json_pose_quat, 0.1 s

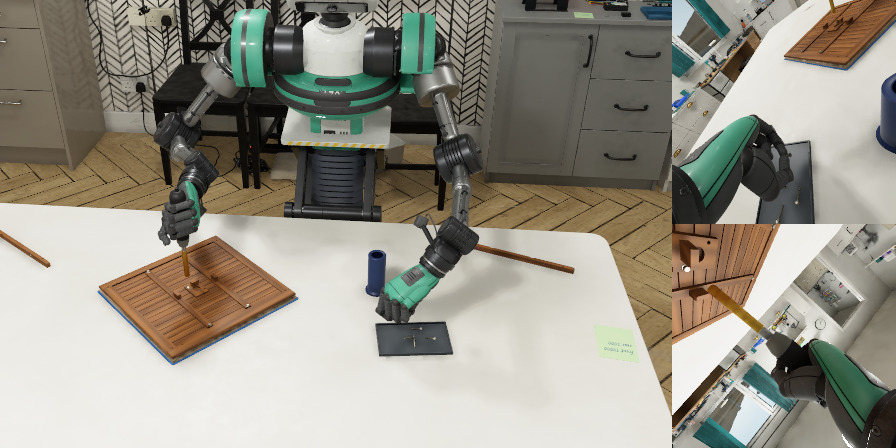R 602 -319 194, 75 -66 -5, 65 75 -14, 0, tips 35 65 102, 20 37 69, 5 35 70, -9 30 66, -21 29 65. L 645 176 37, -1 -8 -100, -52 85 -7, 0, tips 18 -38 106, 19 -51 108, 7 -45 63, -10 -43 57, -22 -41 52. Base. Camera 1854 163 1027, -84 -8 -53, -9 100 0
{"right": {"position": [0.602, -0.319, 0.194], "rotation": [0.629, 0.206, 0.693, -0.286], "gripper": 0.000, "thumb": [0.035, 0.065, 0.102], "index": [0.020, 0.037, 0.069], "middle": [0.005, 0.035, 0.070], "ring": [-0.009, 0.030, 0.066], "little": [-0.021, 0.029, 0.065]}, "left": {"position": [0.645, 0.176, 0.037], "rotation": [0.015, 0.270, -0.962, 0.040], "gripper": 0.000, "thumb": [0.018, -0.038, 0.106], "index": [0.019, -0.051, 0.108], "middle": [0.007, -0.045, 0.063], "ring": [-0.010, -0.043, 0.057], "little": [-0.022, -0.041, 0.052]}, "base": [0.000, 0.000, 0.000]}

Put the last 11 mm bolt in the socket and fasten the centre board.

{"right": {"position": [0.595, -0.298, 0.214], "rotation": [0.610, 0.237, 0.700, -0.286], "thumb": [0.034, 0.070, 0.099], "index": [0.020, 0.042, 0.054], "middle": [0.006, 0.043, 0.056], "ring": [-0.011, 0.041, 0.052], "little": [-0.022, 0.041, 0.048]}, "left": {"position": [0.636, 0.174, 0.057], "rotation": [0.041, 0.287, -0.955, 0.060], "thumb": [0.018, -0.042, 0.104], "index": [0.020, -0.047, 0.105], "ring": [-0.011, -0.043, 0.056], "little": [-0.021, -0.041, 0.052]}}
